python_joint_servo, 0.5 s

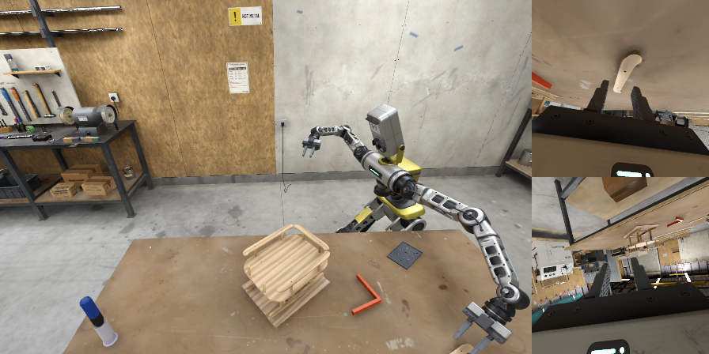R joints 49 102 -31 119 -38 46 -39, 408 -278 245, 58 70 -42, -77 64 0, 36. L joints 21 103 -61 42 -11 54 -71, 296 797 48, 66 12 -75, -18 98 0, 40. Torso joints 225. Base. Camera 987 1062 944, -19 -84 -51, -97 24 -4
right.servo_j([0.853, 1.784, -0.536, 2.079, -0.664, 0.794, -0.678])
right.gripper.move(0.036)
left.servo_j([0.368, 1.795, -1.064, 0.740, -0.192, 0.937, -1.235])
left.gripper.move(0.040)
torso.move(0.225)
base.move(0.000, 0.000, 0.000)

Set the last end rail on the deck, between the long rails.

right.servo_j([0.852, 1.783, -0.535, 2.080, -0.666, 0.794, -0.676])
left.servo_j([0.371, 1.776, -1.069, 0.725, -0.191, 0.932, -1.246])
